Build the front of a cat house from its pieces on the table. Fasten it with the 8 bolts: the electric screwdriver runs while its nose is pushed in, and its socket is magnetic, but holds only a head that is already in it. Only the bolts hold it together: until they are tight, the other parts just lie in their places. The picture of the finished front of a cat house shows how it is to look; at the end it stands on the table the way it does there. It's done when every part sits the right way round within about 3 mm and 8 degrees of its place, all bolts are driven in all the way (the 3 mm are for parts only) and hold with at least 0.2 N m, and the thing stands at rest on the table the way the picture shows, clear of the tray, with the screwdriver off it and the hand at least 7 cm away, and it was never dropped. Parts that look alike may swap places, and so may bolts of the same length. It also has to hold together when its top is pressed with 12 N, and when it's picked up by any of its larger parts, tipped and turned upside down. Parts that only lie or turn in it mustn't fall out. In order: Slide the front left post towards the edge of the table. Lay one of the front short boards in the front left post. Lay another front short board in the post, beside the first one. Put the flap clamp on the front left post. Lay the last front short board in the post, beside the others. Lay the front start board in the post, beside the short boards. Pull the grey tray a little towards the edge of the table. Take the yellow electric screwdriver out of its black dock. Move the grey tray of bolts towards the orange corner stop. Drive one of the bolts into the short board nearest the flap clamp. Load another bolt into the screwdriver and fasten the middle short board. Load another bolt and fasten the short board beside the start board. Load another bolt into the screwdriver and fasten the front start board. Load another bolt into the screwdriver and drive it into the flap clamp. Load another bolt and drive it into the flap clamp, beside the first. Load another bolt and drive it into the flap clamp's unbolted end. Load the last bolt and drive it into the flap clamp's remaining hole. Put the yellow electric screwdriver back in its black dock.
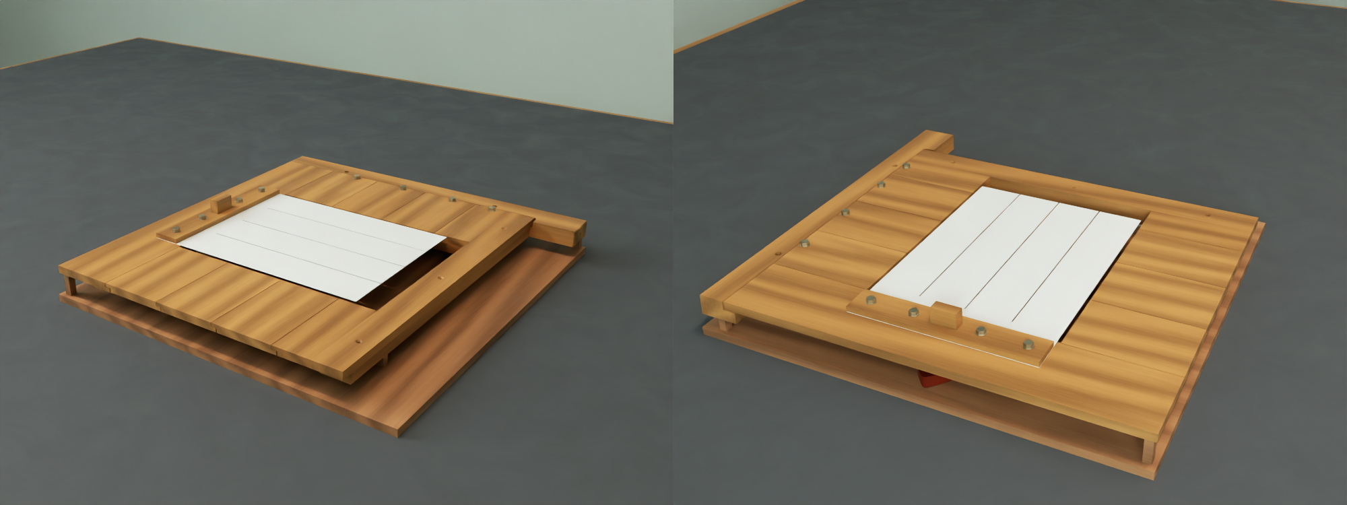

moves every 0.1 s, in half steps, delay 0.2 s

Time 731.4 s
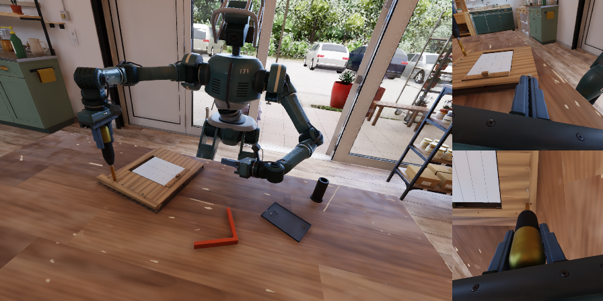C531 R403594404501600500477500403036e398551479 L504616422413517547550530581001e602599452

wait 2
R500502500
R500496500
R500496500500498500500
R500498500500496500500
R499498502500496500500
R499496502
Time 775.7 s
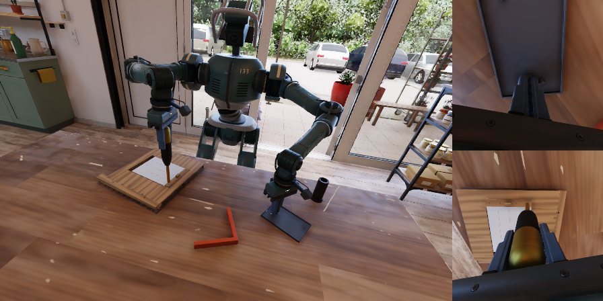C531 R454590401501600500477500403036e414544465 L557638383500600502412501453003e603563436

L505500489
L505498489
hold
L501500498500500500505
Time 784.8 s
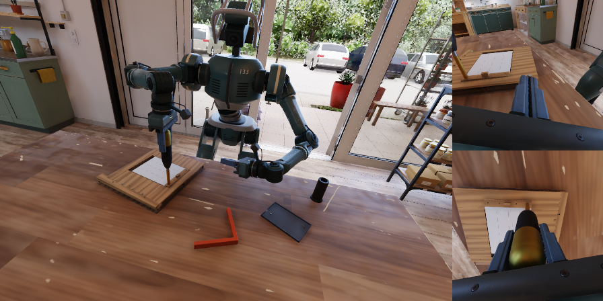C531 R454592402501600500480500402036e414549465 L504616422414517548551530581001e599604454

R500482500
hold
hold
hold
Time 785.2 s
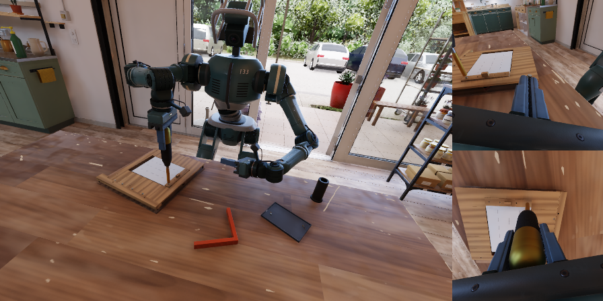C531 R454590401501600500480500402036e414548465 L504616422414517548551530581001e599604454

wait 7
R499494502
R499478502
R505458503500502500500
R523442508500510500500
R543436518500518500500
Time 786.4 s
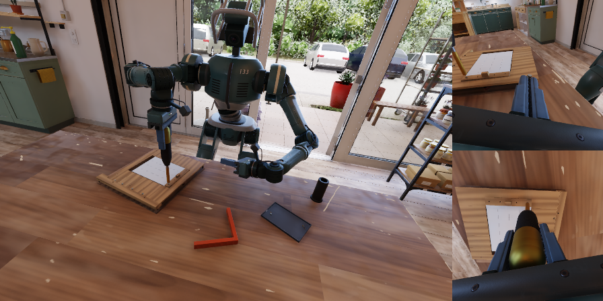C531 R454589402501600500480500402036e414547465 L504616422414517548551530581001e599604454

R563448530500528500500e518456495
R573464537500536500500
R585472540500538500500
R588474539500538500500
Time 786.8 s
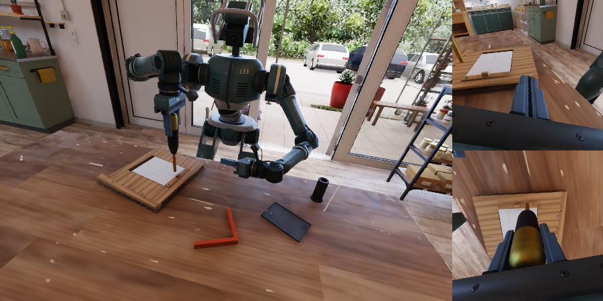C531 R462577405501600500468500405036e417540464 L504616422414517548551530581001e599603454

R590476544500540500500
R583480545500540500500e536476490
R583482545500540500500
R585482544500540500500
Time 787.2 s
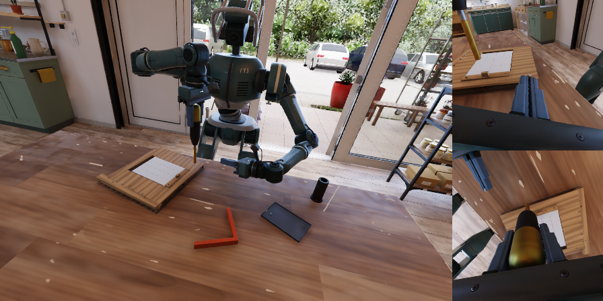C531 R479572414500600500443500418036e424536461 L504616422414517548551530581001e599603454

R583480544500538500500
R571482538501534498500
R549494527501524498500
R528508515500514500500
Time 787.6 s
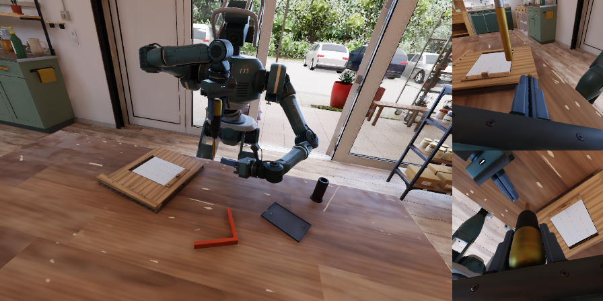C531 R496569423500600500422500437036e433531459 L504616422414517548551530581001e599603454

R511510505
R504502502
hold
hold
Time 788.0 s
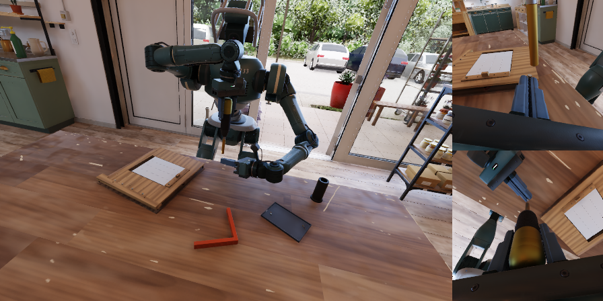C531 R504570427500600500415500447036e437530458 L504616422414517548551530581001e599603454

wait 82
R499500493
R499504484
R500508482
R501510489
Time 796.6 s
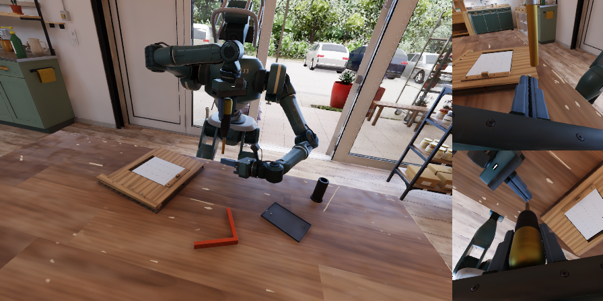C531 R503570427500600500415500447036e438530458 L504616422414517548551530581001e599603454

R501508498
R500508500
R502506501
R503504504
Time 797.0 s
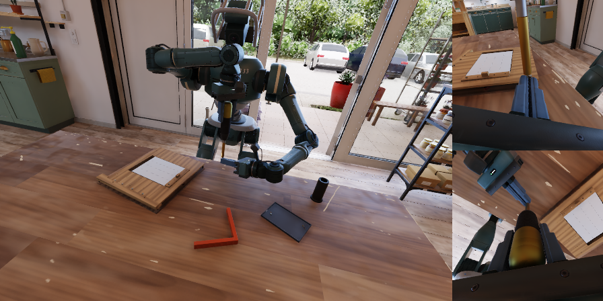C531 R504572425500600500415500447036e438531457 L504616422414517548551530581001e599603454

R504502506
R502500505 L500496500
L500496500506500496500
R501502503 L502496501516498490500
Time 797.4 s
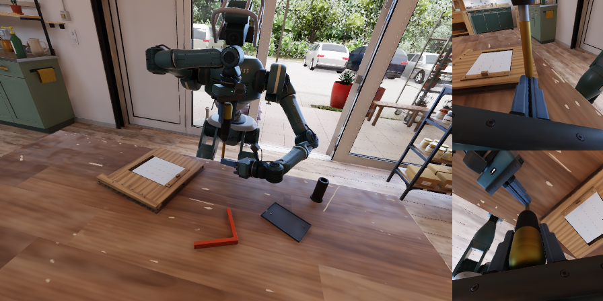C531 R504573425500600500415500447036e438532457 L504616422414517548551530581001e599603454

L501498503525498485500
L501498503526500483500
R500502500 L499496502525500485500
R498502499 L499496502524500487500
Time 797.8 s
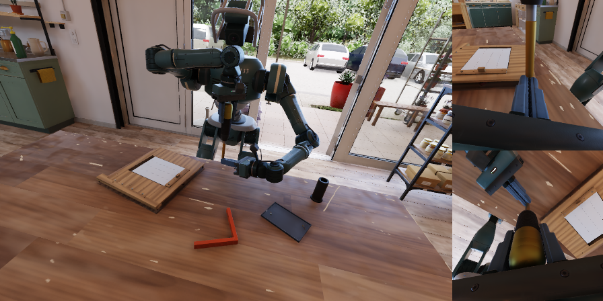C531 R504573425500600499415500447036e438532457 L504616422415518549552521583001e600602454

R498502499501476498500 L499496502518500491500
R498504499501436498500 L500496500
R500504500501406498500
R501504498500396500500
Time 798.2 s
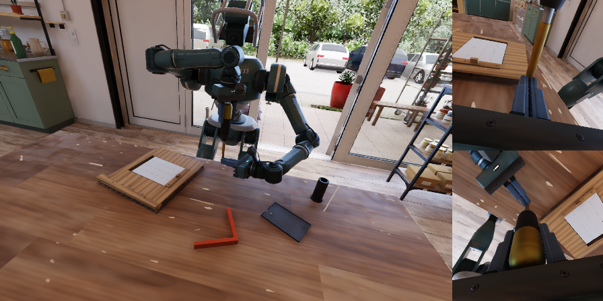C531 R504573425500600500418500442036e438532457 L504617423417519552553499585001e599601452

R501502498500392500500
R500502500501390498500e496496503
R500502500501416498500
R500500500501460498500e498490504
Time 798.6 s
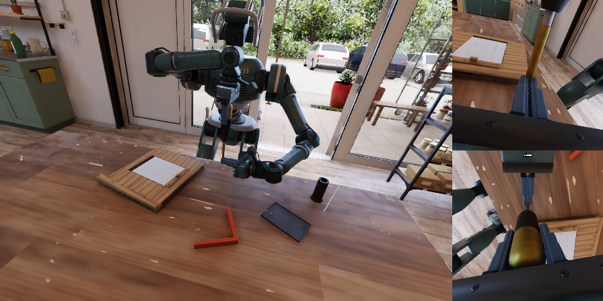C531 R504573425500600500476500403036e438535456 L504617423417519552553499585001e599601452

R502500501500516500500
R502500501500566500500
R501502503500570500500
R499502502501538498500
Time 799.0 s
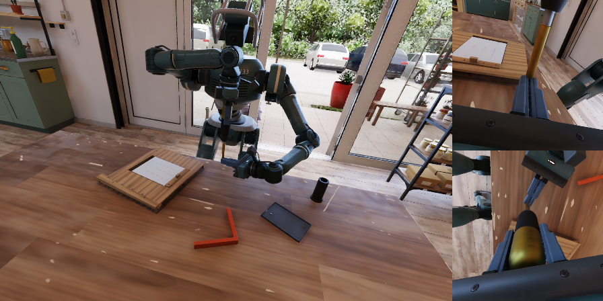C531 R504573425500600500507500400036e438532457 L504617423417519552553499585001e599601452

hold
hold
hold
R502500501
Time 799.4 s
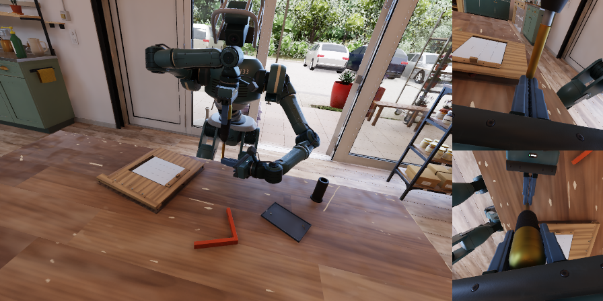C531 R504574425500600500475500403036e438531457 L504617423417519553553499585001e599601452

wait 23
L500498500500500500514
L500498500500500500513
hold
hold
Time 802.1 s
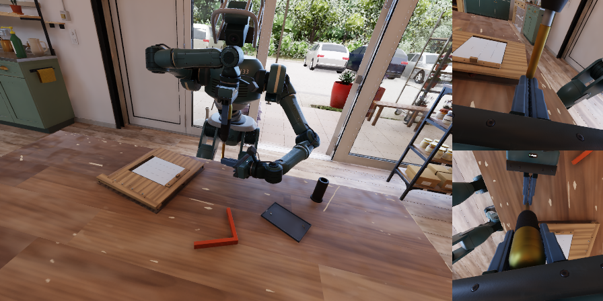C531 R504573425500600500475500403036e438531457 L504617423417519553553499585001e599601452

hold
hold
R494500499 L505498498
R480498506 L519496487503498495500
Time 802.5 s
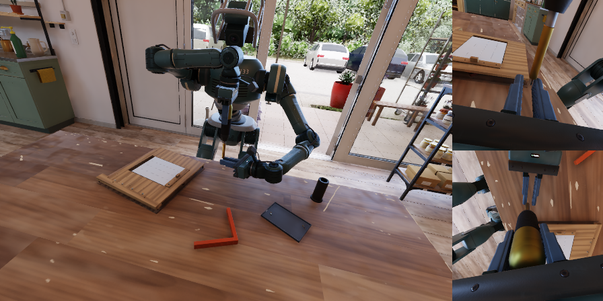C531 R504574425501600502475502403036e438531457 L504617422417520552553499585014e599601452

R459496503 L532500473508496479500
R436500486 L539508463514490456500
R421510470 L545516457520482434500
R414518462500498500500 L547520451523474422500
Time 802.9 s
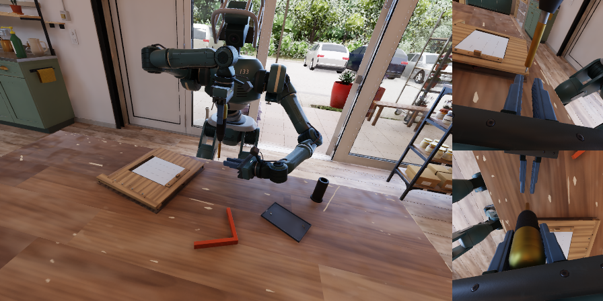C531 R498574425500600501475501403036e434532458 L508616419418525552551491586014e601599451

R413518464 L549522448522468420500
R415516465 L554520446520460419500
R419514466 L558516448517454422500
R419514466 L560514447511448425500
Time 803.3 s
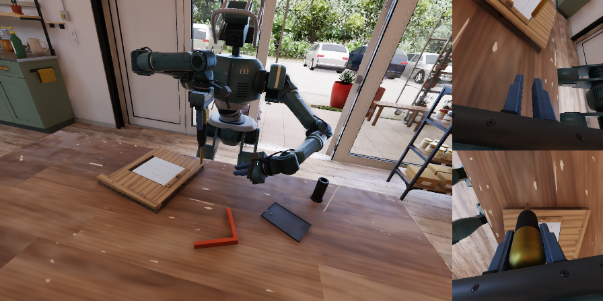C531 R483577418501600501476501403036e423535462 L518620410430555545524459588014e605587445

R418514468 L561516445507444428500
R429516473500498500500 L559520446503440433500
R443522480 L559524444497434435500
R469528490 L560528442493430439500
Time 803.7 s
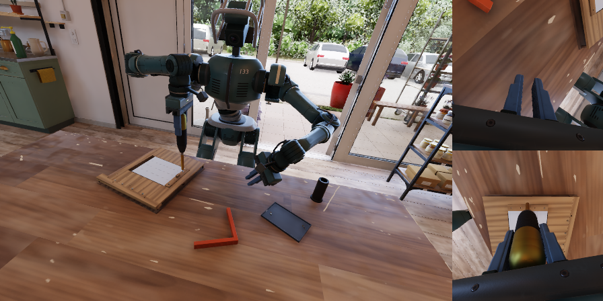C531 R464581410501600501476501403036e415539466 L533624398458586528460455580014e606576441

R488528497 L560530442490430447500
R497520501 L559534444488432455500
R499510502 L552536451488440464500
L538530465490456475500
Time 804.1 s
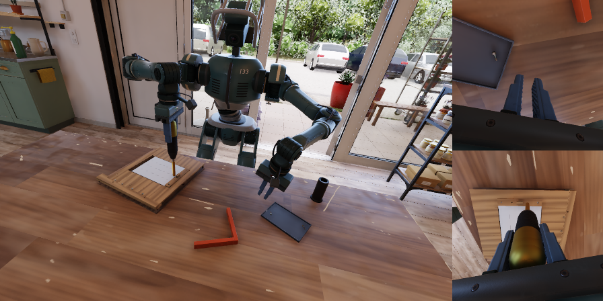C531 R458587408501600501477501403036e411542467 L547629387488599510414484548014e604571438

L525522479492472485500
L511510492494486493500
hold
hold
